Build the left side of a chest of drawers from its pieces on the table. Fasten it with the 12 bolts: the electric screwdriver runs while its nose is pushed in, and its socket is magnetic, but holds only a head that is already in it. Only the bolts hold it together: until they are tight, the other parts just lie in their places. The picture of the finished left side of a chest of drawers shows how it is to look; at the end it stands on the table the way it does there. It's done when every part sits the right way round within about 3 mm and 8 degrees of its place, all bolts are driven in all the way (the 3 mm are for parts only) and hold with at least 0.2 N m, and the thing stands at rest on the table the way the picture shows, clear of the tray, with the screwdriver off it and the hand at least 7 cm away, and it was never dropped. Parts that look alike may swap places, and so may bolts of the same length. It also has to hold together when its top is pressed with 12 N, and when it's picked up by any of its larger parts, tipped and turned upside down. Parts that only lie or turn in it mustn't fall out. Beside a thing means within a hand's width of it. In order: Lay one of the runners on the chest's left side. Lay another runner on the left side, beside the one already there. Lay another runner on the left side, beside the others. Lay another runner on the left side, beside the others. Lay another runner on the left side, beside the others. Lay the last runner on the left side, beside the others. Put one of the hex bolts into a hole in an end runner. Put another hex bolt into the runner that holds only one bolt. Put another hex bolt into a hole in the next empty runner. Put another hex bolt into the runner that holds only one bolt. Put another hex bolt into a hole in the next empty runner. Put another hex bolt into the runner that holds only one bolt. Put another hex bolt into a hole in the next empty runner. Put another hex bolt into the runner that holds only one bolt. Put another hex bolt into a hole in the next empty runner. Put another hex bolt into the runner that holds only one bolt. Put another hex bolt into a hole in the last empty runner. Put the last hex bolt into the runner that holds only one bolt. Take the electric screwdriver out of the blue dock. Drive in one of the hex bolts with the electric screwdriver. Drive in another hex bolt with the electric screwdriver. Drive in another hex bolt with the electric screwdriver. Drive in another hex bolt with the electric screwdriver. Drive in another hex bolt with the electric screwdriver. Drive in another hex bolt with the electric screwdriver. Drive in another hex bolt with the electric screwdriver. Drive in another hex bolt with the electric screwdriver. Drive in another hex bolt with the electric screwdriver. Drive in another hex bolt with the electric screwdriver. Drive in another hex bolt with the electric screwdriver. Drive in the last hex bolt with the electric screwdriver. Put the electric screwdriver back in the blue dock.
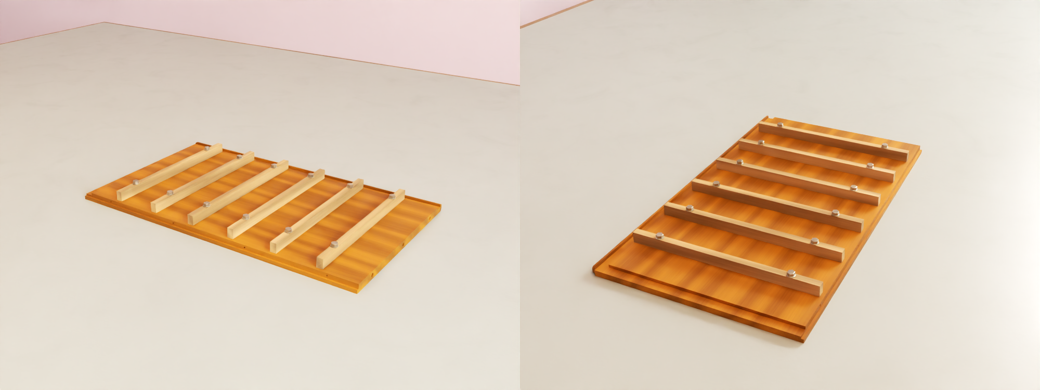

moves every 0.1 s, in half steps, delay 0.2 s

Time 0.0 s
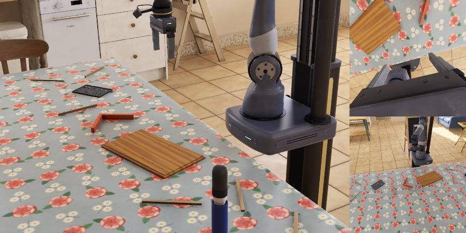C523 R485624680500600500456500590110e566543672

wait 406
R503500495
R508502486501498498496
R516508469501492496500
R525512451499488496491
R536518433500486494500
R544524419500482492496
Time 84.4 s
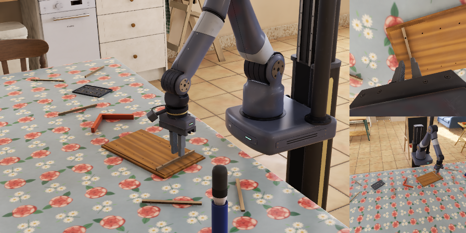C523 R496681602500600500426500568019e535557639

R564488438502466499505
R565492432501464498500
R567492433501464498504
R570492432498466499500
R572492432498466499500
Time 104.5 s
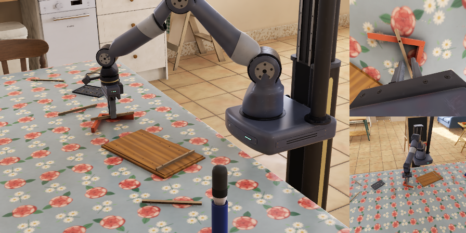C523 R435685689500600500467500594020e502576680

hold
hold
hold
hold
hold
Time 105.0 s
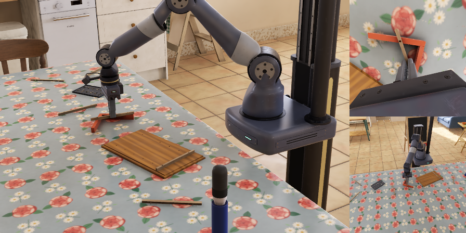C523 R435685689500600500467500594005e502576680

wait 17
R502494501
R502486501
R504476499
R508464494500498500500
R515460481501498498500
R526464463501496498500
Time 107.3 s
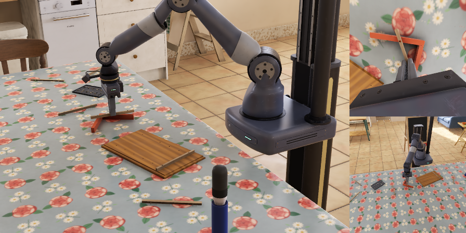C523 R435683689500600500467500594005e503574680

R540474444499494496500
R547486432499494496500
R552496421499492496500
R557500416501490496500
R560500414501488498500
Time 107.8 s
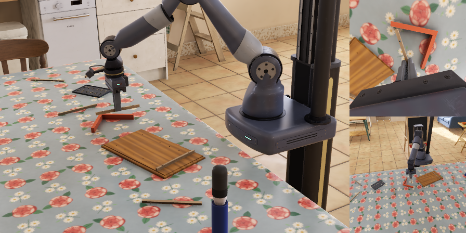C523 R443675677502600500463500593005e510567674

R562500415499488498500
R562500415499488498500
R560500414500486500500
R557500416500486500500
R559502416498484499500
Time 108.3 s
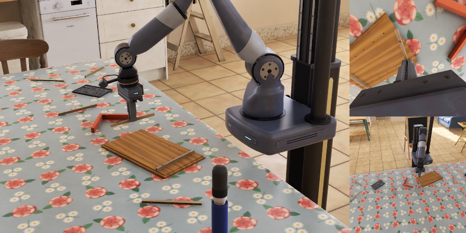C523 R458675653504600501453501588005e518561663

R559502416498484501500
R559502416499484502500
R557502418498482501500
R555504424497482503500
R548508434497486503500
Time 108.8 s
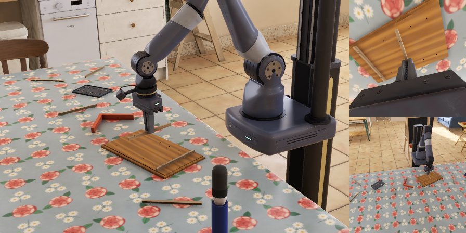C523 R474676629503600502440500580005e527557652

R538518450498488501500
R525528467498492501500
R513532483498496501500
R505530495
R502522501
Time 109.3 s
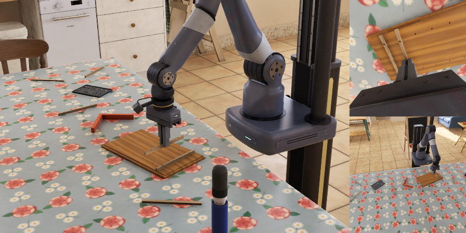C523 R485680613500600501430499572005e531557644

R499512502
hold
hold
hold
hold
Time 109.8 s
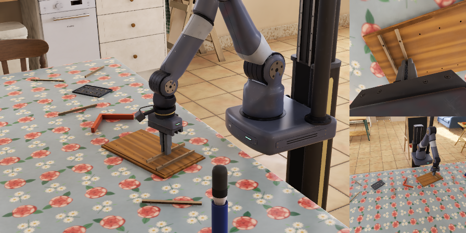C523 R486686612500600500430500571005e528560642

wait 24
R499502502
R499510502
R499514502
R501512502
R501506502500502500500
R501502502
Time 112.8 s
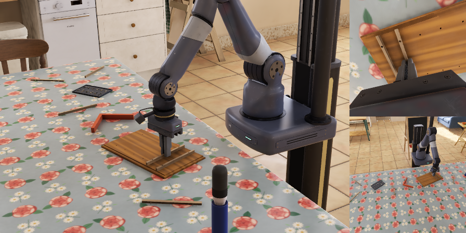C523 R485688612500600500430500571005e527561641

R499500502500500500500
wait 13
R502500501500500500514
R502500501500500500511
hold
hold
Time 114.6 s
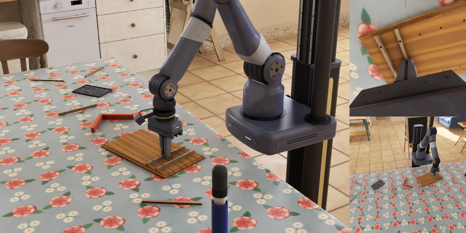C523 R485688613500600500430500572005e526561641

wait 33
R499498502
R499492502
R500486500
R501474496500502500500
R503464488500504500503
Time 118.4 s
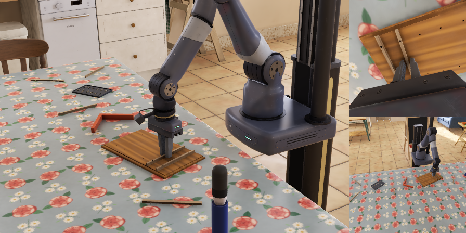C523 R485687612500600500430500572016e526561641

R504462470501510498500
R505466450501518498500
R508476432502526499500
R514484417502530499505
R514490407500534500500
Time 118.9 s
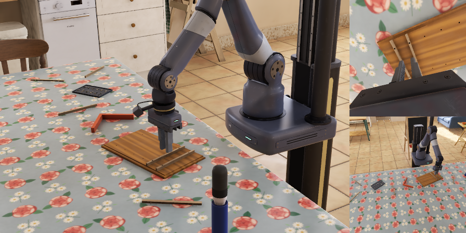C523 R486679604501600501438500579019e531559640

R513490404500536500503
R511492402500538500500
R511492402500538500503
R511492404499538502500
R510490406498540501503
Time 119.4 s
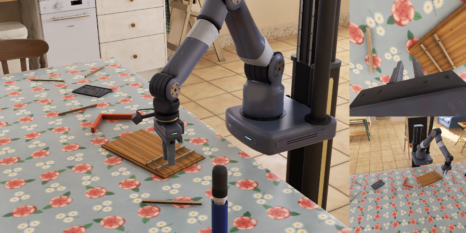C523 R489676578501600502468498595030e532564628

R511492412498540501500
R511498420498536501500
R509508436498528501500
R507520456498522501500
R507528475498512501500
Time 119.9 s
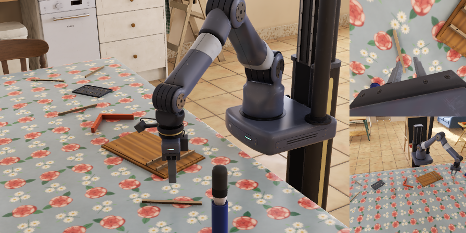C523 R492675553501600501503499600033e532574615

R505530489498504501504
R502522499
R499514502
R499506502500500500497
R501502502
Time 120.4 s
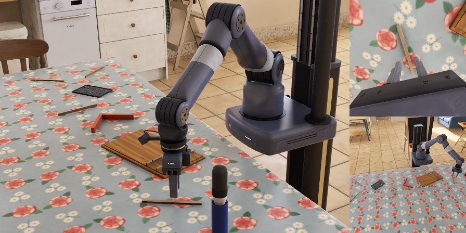C523 R493682548500600500511500599037e532580609

hold
hold
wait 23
R499502504500500500496
R493510504
R490518506498502499493
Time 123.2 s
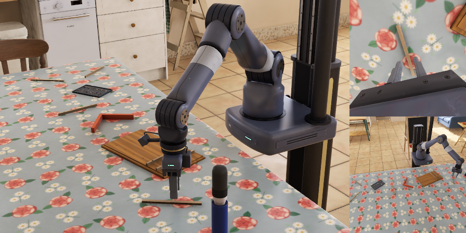C523 R493683548500600500511500599034e531581609

R490526506
R491526504
R495520503500500500497
R499512502
hold
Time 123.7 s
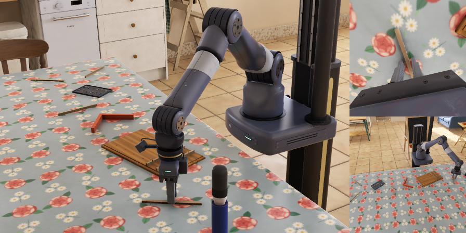C523 R490689548500600500512500599023e529584608

R501500502499500502480
hold
hold
hold
hold
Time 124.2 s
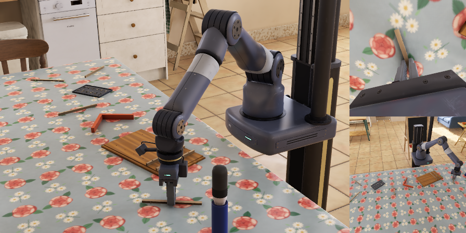C523 R490691548499600500512500599009e529584607

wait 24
R501492502
R501482502
R499466502
R498452506
R495448519504498501500
R491452535507496504500
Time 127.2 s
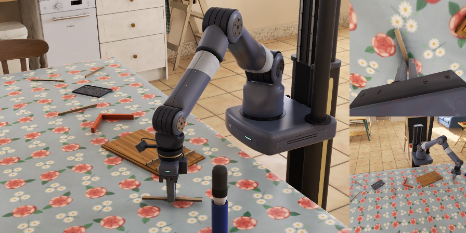C523 R490687549499600500512500599008e530583609

R481466555513494507500
R472478573518492511500
R464488588522492512500
R460490595522492512500
R460492597524490511500
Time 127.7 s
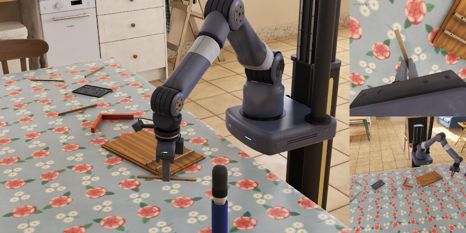C523 R486677560494599508508492599008e531575615

R460492597524490511500
R461494599524490511500
R463494602525492509500
R461496599525492507500
R462496597525492507500
